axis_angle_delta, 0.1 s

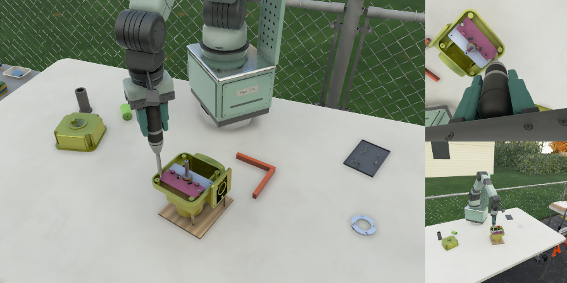R 359 340 299, 0 0 -100, 100 0 0, 36. Camera 514 995 810, -32 -69 -65, -91 42 0

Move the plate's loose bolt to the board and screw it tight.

gripper: 0.0
